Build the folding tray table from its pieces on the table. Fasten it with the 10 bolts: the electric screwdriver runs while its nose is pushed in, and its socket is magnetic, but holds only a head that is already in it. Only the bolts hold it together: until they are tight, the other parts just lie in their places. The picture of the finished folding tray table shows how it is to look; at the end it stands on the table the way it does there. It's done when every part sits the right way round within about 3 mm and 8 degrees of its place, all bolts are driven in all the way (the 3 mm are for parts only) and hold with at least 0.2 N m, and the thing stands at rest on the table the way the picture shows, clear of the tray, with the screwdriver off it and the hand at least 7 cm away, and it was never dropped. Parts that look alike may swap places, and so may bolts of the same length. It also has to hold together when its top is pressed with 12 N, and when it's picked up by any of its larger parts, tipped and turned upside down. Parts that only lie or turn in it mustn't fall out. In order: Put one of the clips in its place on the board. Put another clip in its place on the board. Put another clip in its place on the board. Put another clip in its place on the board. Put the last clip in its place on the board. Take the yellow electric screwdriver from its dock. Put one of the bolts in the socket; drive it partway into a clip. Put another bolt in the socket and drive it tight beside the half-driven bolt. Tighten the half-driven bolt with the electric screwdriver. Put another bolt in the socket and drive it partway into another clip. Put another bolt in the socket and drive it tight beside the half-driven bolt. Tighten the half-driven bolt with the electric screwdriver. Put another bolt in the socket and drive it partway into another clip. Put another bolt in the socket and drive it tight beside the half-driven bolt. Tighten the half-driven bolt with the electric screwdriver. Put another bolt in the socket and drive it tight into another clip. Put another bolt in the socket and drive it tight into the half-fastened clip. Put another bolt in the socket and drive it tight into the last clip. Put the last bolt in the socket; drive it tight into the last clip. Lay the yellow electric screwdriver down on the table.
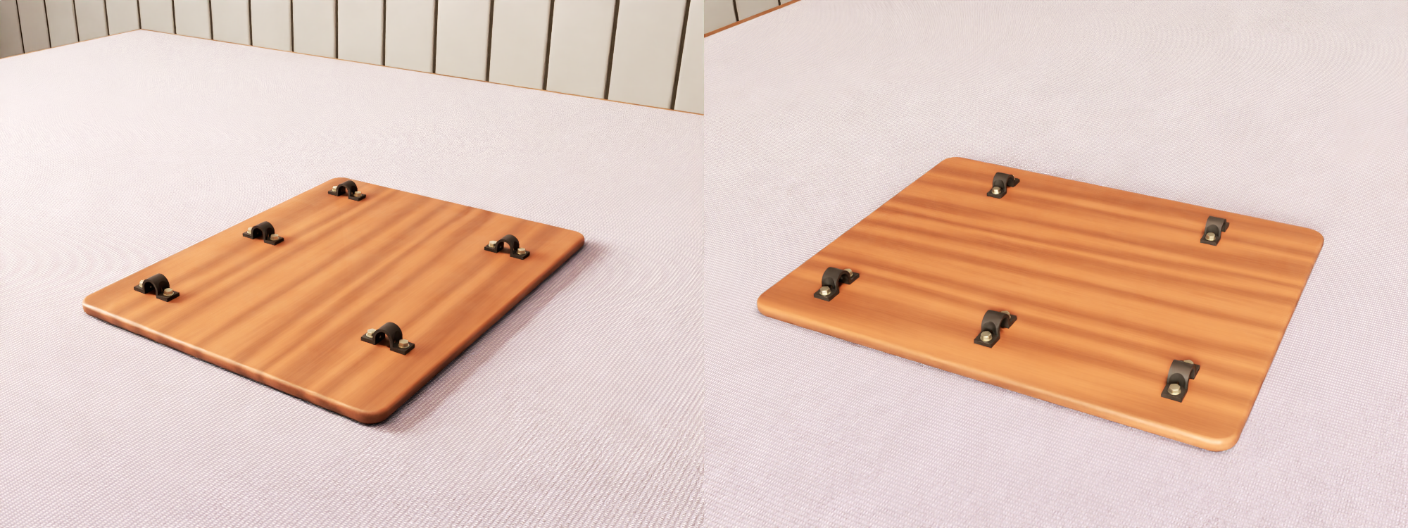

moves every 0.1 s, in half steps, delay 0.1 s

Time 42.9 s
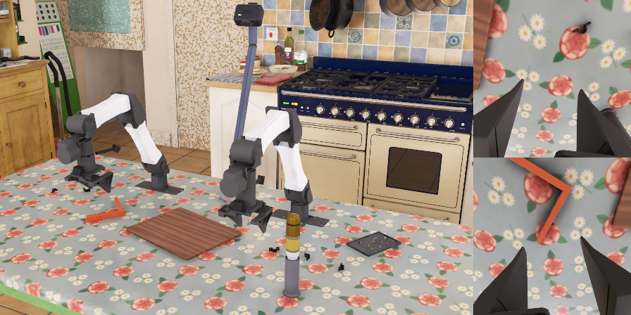C518 R380681711501600500587499451075 L508684639499600501587501451075

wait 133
E496500
E477501
E451502
E430502
E429502
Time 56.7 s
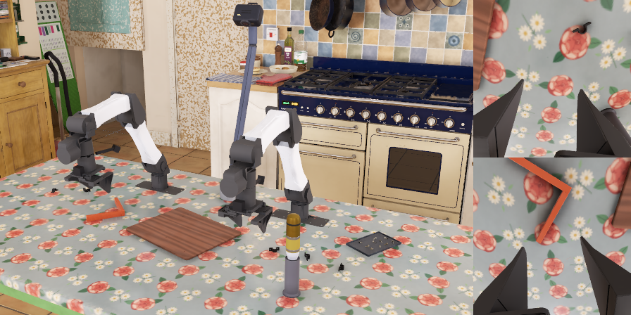C518 R380681711501600500587499451075 L508684639499600501587501451075

E449501
hold
hold
hold
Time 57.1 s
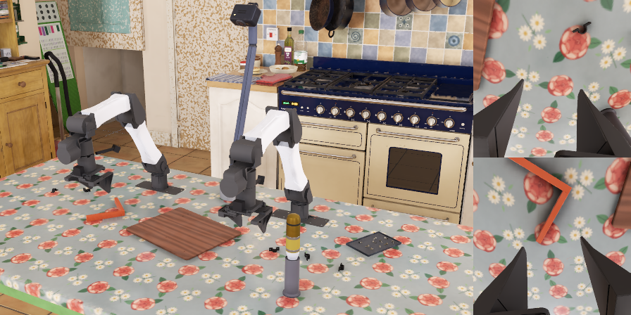C518 R380681711501600500587499451075 L508684639499600501587501451075

hold
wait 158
L500494500
L500486500502500499497
L504478499504494499500
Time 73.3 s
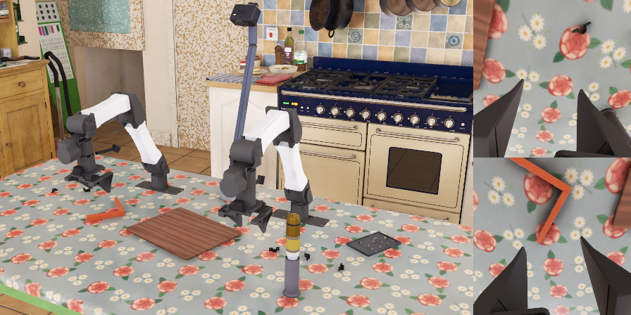C518 R380681711501600500587499451075 L508684639499600502587501451075

L511478501508486501493
L523498512514476499500
L538522524525464495492
L545540530529454494500
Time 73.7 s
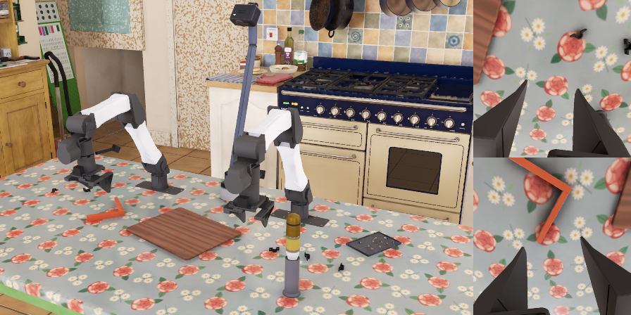C518 R380681711501600500587499451075 L511680640499600506592503461058

L547548531529450494492
L544548534529448494500
L540544532527448496495
L534544532526452497500
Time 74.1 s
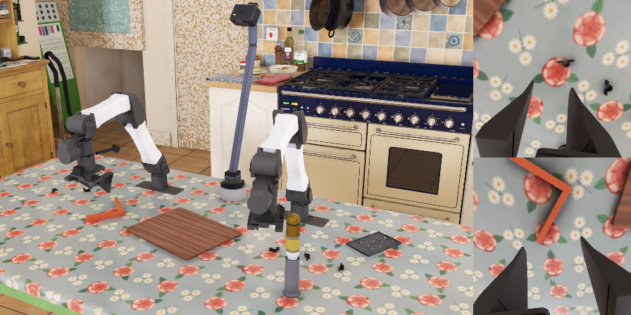C518 R380681711501600500587499451075 L520688646499597523600503493044

L526546528523458497500
L518548522516470497500
L510550512510484500500
L502546506506492501500
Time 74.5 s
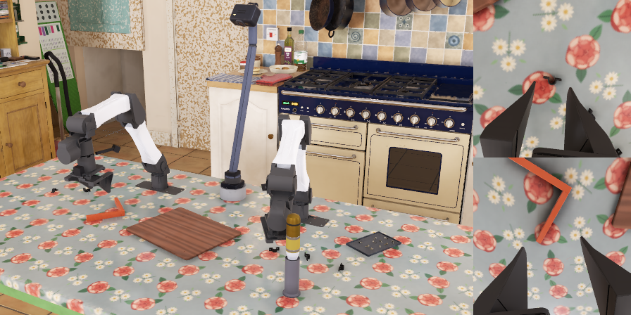C518 R380681711501600500587499451075 L526697651494594534599500517044

L500536503
L498524501
hold
hold
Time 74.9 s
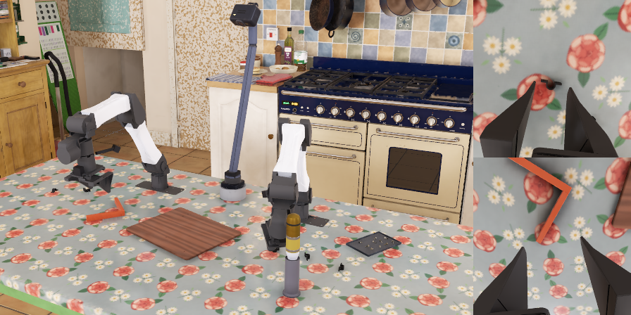C518 R380681711501600500587499451075 L526700651494594534598499518044

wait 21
L498512501
L498518501
L498524501
L500532503
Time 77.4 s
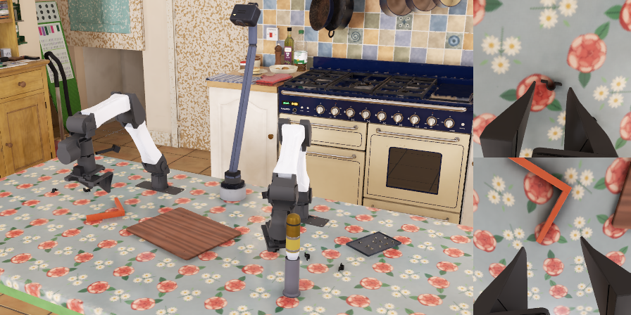C518 R380681711501600500587499451075 L526701651494594535598499518044

L500534503503496500500
L498534501
L498528501
L500520503
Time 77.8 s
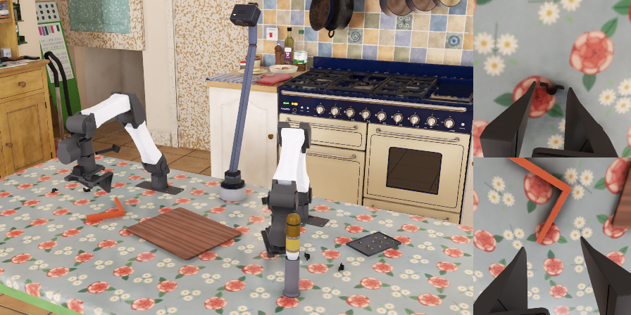C518 R380681711501600500587499451075 L526706651495594535598499518044

hold
hold
L500510500
hold
hold
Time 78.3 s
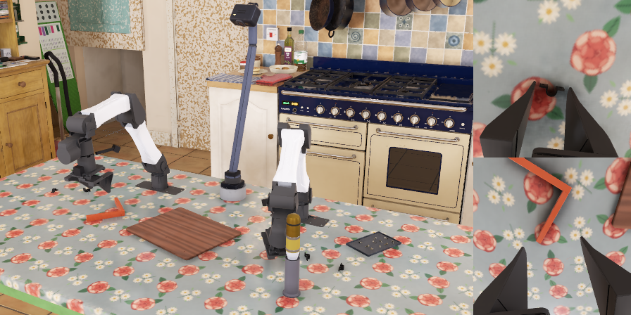C518 R380681711501600500587499451075 L526707651495594535598499518044

hold
L497510500501496502497
hold
L500510500500496500497
hold
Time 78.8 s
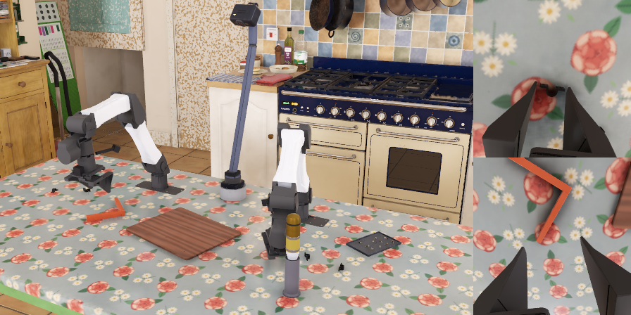C518 R380681711501600500587499451075 L526707651494594535598499518039

L500510500501496502497
hold
L500510500500498500497
hold
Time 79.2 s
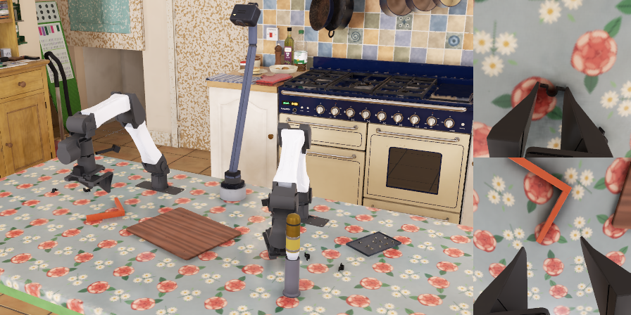C518 R380681711501600500587499451075 L526707651494594535598499519033

L500510500502496499497
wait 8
L500508500500498500500
L500502500494500499500
L499494498487500497500
L499490498475498495500
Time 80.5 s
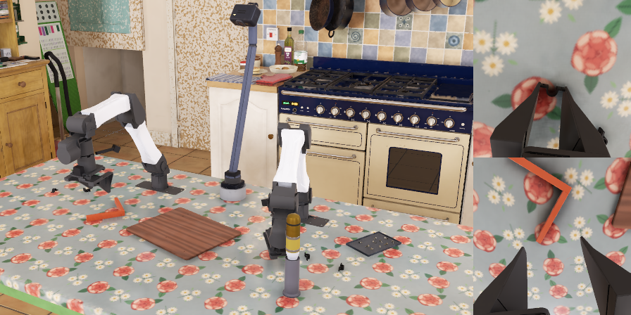C518 R380681711501600500587499451075 L525707651494594534598499519032

L499488498461500493500
L497488497452500493500
L497490497447500492500
L499494498448500491500
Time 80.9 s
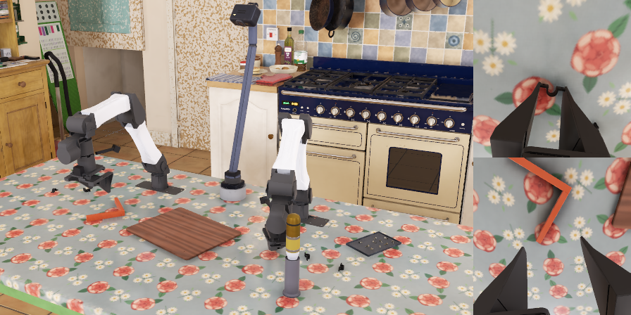C518 R380681711501600500587499451075 L525706652498599514598500519032

L500498503448498491500
L501498502451498491500
L501498502450498492500
L499500498450498492500
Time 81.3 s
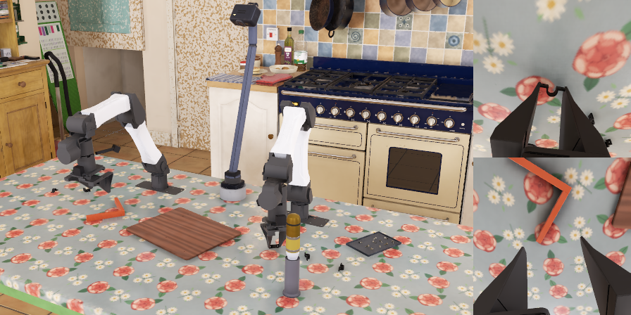C518 R380681711501600500587499451075 L525705652503598481598500519032

L499502498448498491500
L499502498448498491500
L500502500452500493500
L502504499462500495500
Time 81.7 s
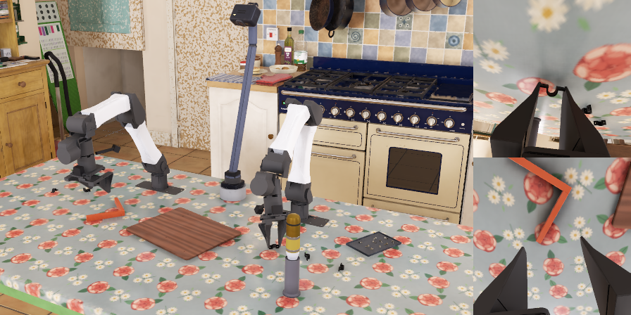C518 R380681711501600500587499451075 L525706652509586450598501519032

L500504497477498498500
L499506498489498499500
L500510500494498499500
L500510500
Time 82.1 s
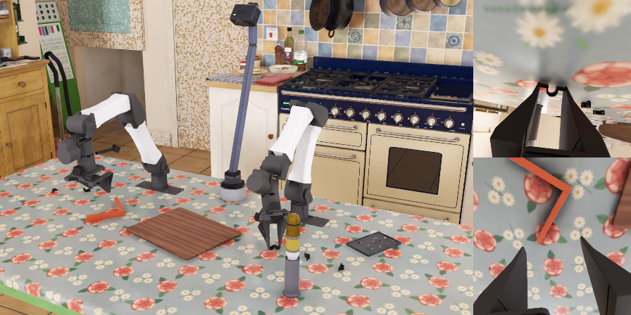C518 R380681711501600500587499451075 L525706652511577437598500518032

hold
hold
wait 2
L500510500498498501512
hold
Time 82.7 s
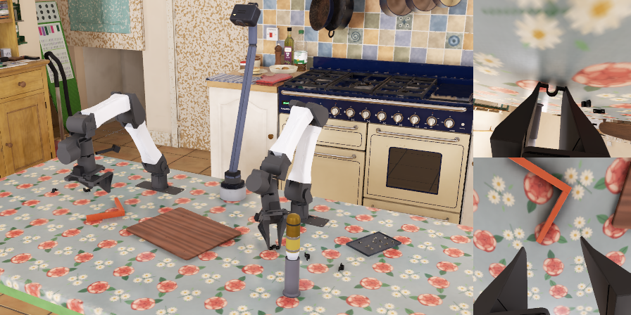C518 R380681711501600500587499451075 L526706652513576437598499518042

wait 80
L493506498
L495492497499500506500
L496480495507500505500
L496472498520502502500
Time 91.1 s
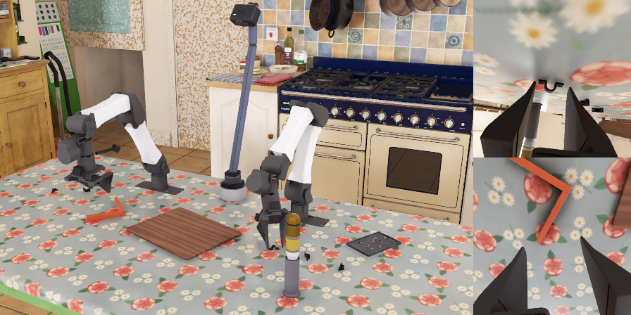C518 R380681711501600500587499451075 L526706653513577437598499519044

L496468495530502501500
L496476498544502503500
L498486501553502505500
L499492506557500510500
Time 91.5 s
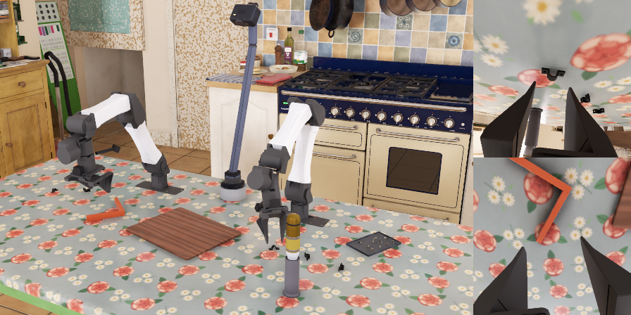C518 R380681711501600500587499451075 L526702652512587452598496517044

L499494506555498514500
L498498504548496515500
L497504500537496514500
L498510494522498511500
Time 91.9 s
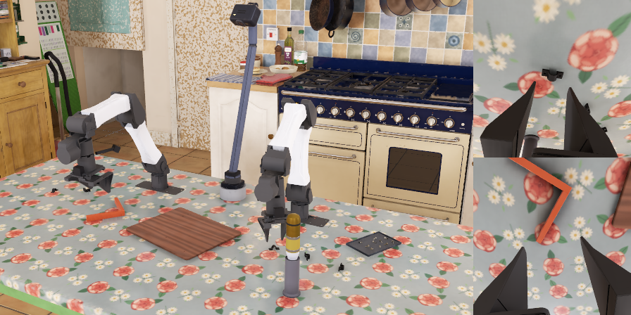C518 R380681711501600500587499451075 L525701653505599486598498518044

L496512493511500507500
L498508494
hold
hold
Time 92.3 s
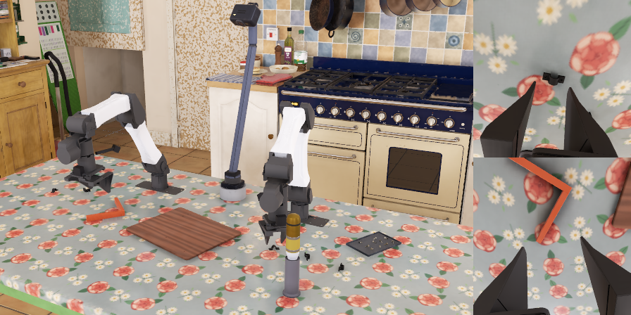C518 R380681711501600500587499451075 L525703653501600496598500518044

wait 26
L497502497
L498508501
L499514506500502503500
L501518507498504504500
L501518507497504505500
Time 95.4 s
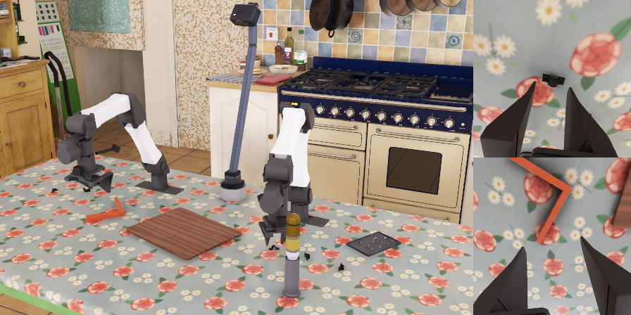C518 R380681711501600500587499451075 L525704653501600495598500518044

L498514504
L496508501495502507500
L496502498
hold
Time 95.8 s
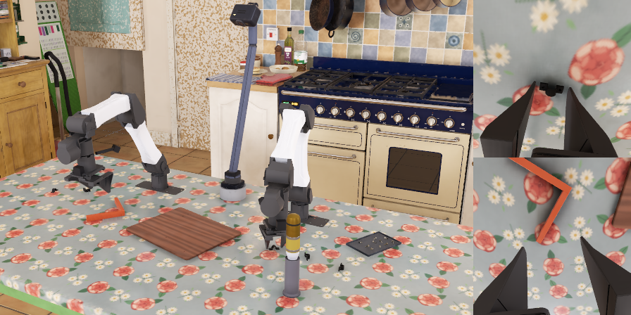C518 R380681711501600500587499451075 L525707654499600494599502517044

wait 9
L499502498500500503500
L499504498
L499506496501500502500
L498506494
L496506493
L497504490
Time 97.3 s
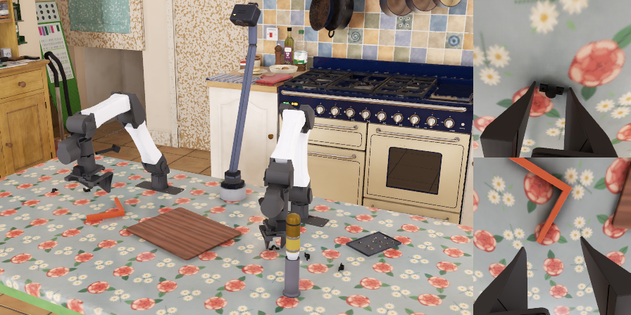C518 R380681711501600500587499451075 L525708654499600495599502517044

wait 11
L498502491
L496498493501500502500
L498496494
L497496497504500502500
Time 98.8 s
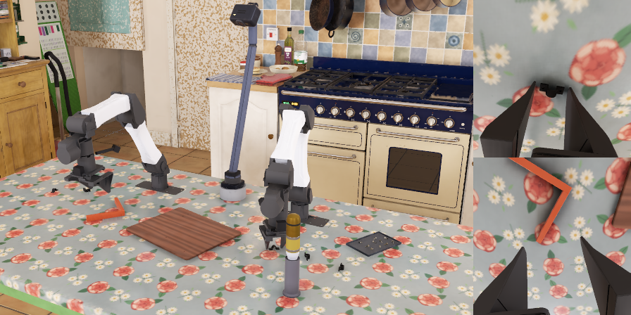C518 R380681711501600500587499451075 L525707654499600496599501517044

L496498495
L496502493500500503500
L499506496
L501510502501502502500
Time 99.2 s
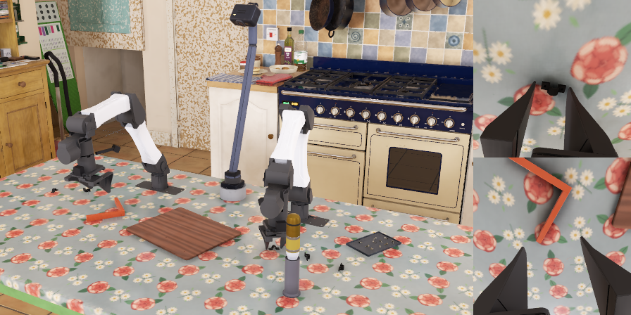C518 R380681711501600500587499451075 L525707653499600496599502517044

L502510506
L501510507
L501508504503500500500
L501508504
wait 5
L501508504503500500496
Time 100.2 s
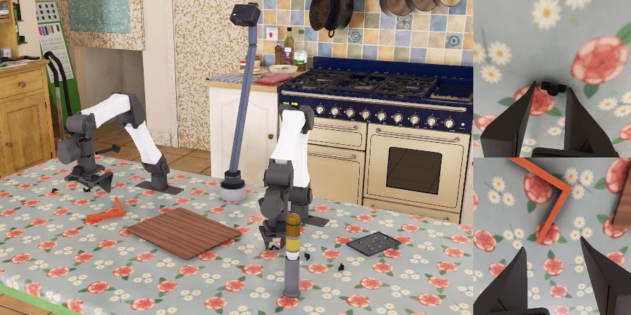C518 R380681711501600500587499451075 L525708653499600496599502516044

hold
L501508504503500500496
hold
L501508504503500500496
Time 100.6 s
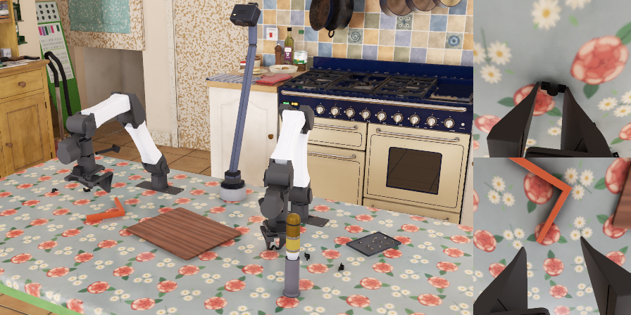C518 R380681711501600500587499451075 L525708653499600496599502516036

hold
L498508504503500500496
hold
hold
hold
L501508504
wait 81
L500494503501500502500
L497472500500500503500
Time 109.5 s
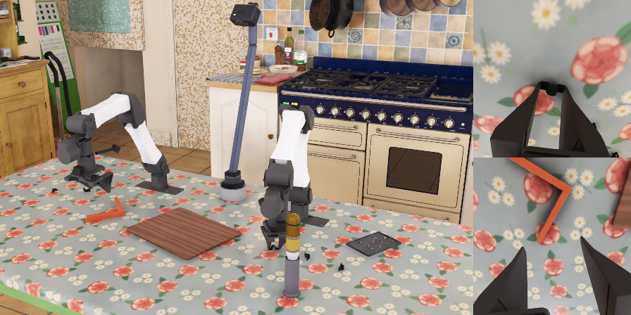C518 R380681711501600500587499451075 L525708653499600496599502516032

L493450501
L485434497495498504500
L468436503494492502500
L449450514496484501500
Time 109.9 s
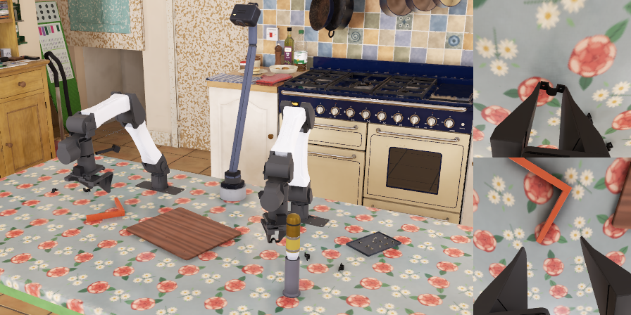C518 R380681711501600500587499451075 L524700654499600496598502518032

L432468528498478501500
L421478539498470501500
L415484544496466501500
L413486548496466501500
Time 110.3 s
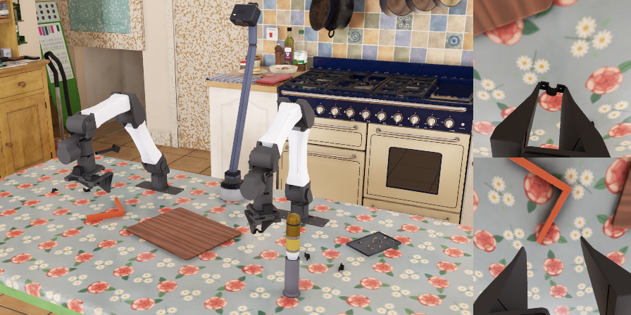C518 R380681711501600500587499451075 L507696661498600496593503536032

L418488555498466501500
L422490559498466501500
L430490563497464500500
L437490568497466500500
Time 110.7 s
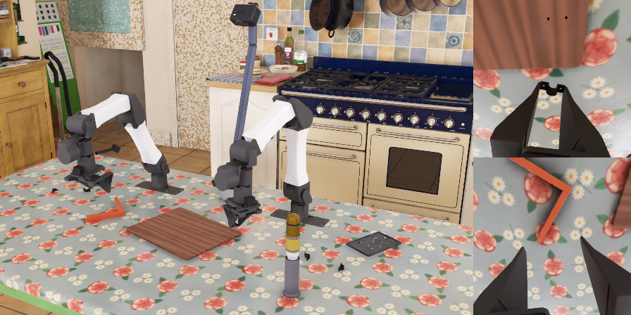C518 R380681711501600500587499451075 L493695671498600496584504555032

L446496563498468501500
L455506553497472503500
L473524540497480500500
L489542525499490498500
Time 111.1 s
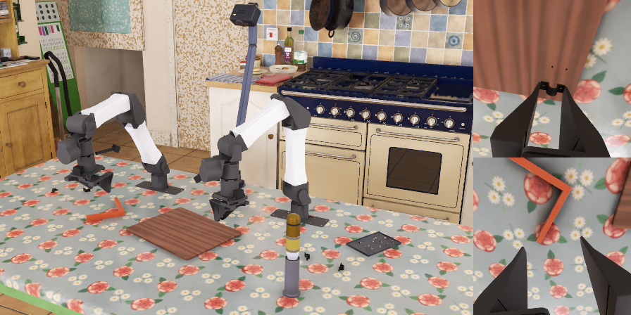C518 R380681711501600500587499451075 L481696684498600495570505572032

L499546511500496497500
L500540503
L500530500
hold
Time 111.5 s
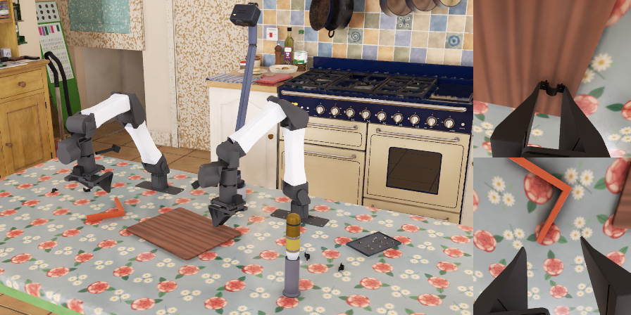C518 R380681711501600500587499451075 L481702685498600495568505573032

hold
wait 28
L503510500
L503510500502500499500
L504510502504500499500
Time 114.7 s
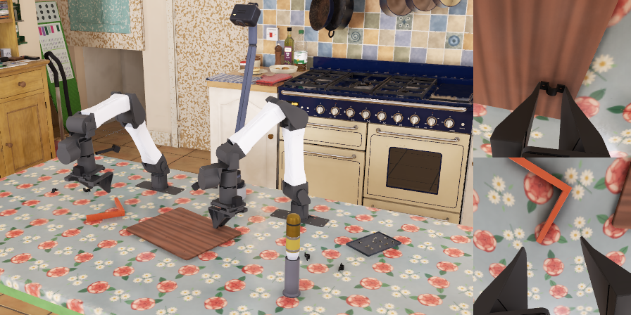C518 R380681711501600500587499451075 L481703685498600496568504573032

L505512503506500498500
L505512503506500498500
L506512501506500498500
hold
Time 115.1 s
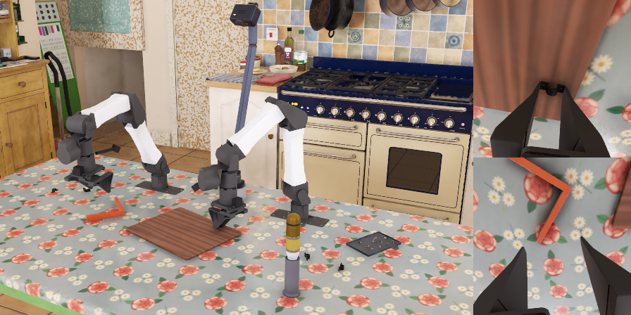C518 R380681711501600500587499451075 L481704685499600498568502573032

L504508502
hold
hold
hold
hold
hold
hold
hold
hold
hold
hold
hold
hold
L503504500502500499500
L504502499499500498500
L503500497
L503498495497500500500
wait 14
L502500499
L502502499500500500500
L503504497500500497500
L503508500500500497500
L504512499502500496500
L507514499
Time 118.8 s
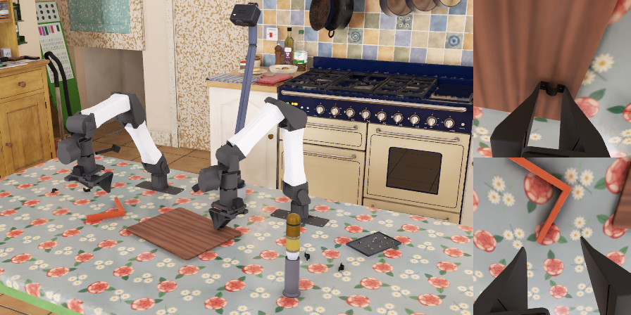C518 R380681711501600500587499451075 L482704685499600498568502573032

L506512501502500496500
hold
hold
hold
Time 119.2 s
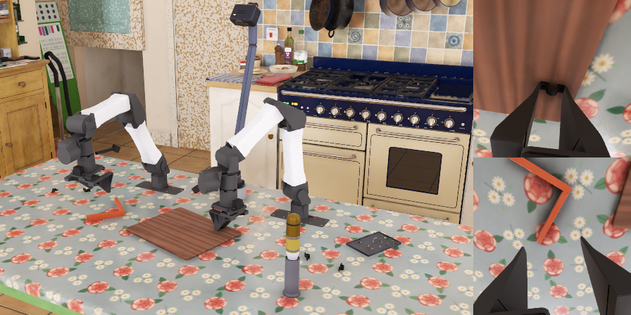C518 R380681711501600500587499451075 L482705685501600498568501573032

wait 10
L502500499498500501500
L499492498498500504514
L499492498498500504511
L499492498
hold
hold
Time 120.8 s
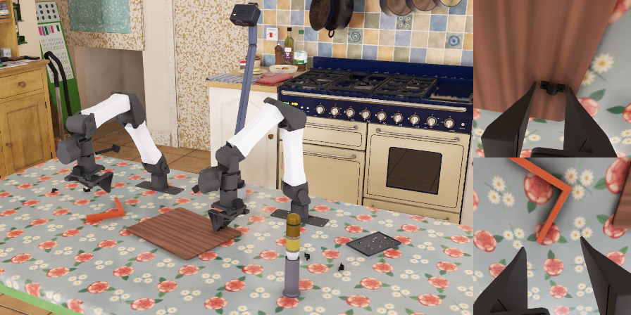C518 R380681711501600500587499451075 L482705685500600498568501573043

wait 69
L499492498
L499478498
L497464497
L496446498498502504500
L496436498501504504500
L508440491504514507500
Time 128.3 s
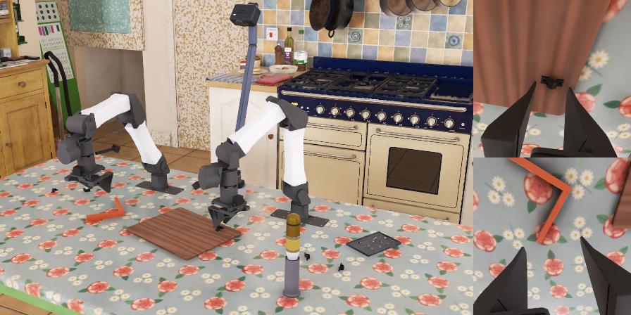C518 R380681711501600500587499451075 L482700685500600498568501573043

L520454486506528508500
L533474478512540508500
L541486474513548510500
L544490472513550513500
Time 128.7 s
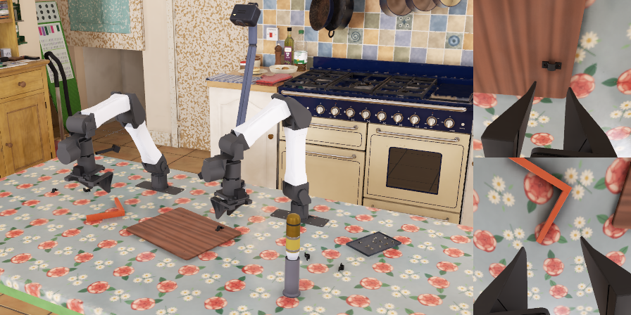C518 R380681711501600500587499451075 L486693682497600503580501560043

L547492472513552515500
L550494469510552518500
L551496468507552521500
L554496465505552522500
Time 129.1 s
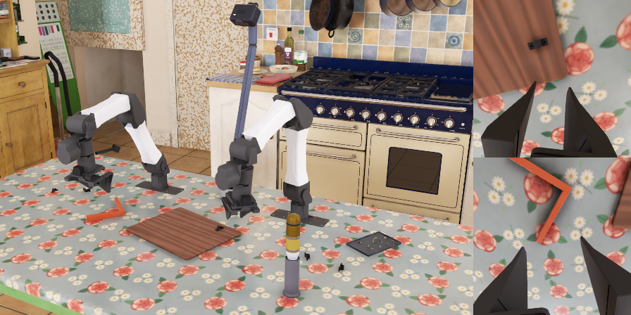C518 R380681711501600500587499451075 L495692676489599511595507529043

L556496464502552524500
L556498464499550527500
L557498466496550529500
L554498465493548529500
